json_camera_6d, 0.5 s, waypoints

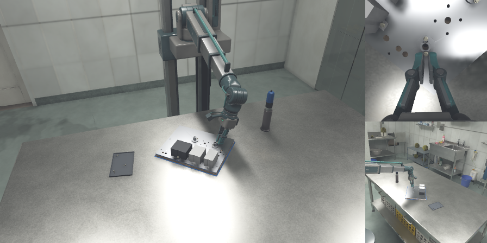R 171 86 1254, -23 85 48, -31 -53 79, 6. Base. Camera 831, -4 -82 -57
{"arm": {"position": [0.171, 0.086, 1.254], "rotation": [-0.922, -0.028, -0.385, -0.313, -0.530, 0.788], "gripper": 0.006}, "base": [0.000, 0.000, 0.000]}

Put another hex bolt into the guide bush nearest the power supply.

{"arm": {"position": [0.171, 0.093, 1.259], "rotation": [-0.920, -0.039, -0.391, -0.313, -0.528, 0.789], "gripper": 0.004}, "base": [0.000, 0.000, 0.000]}
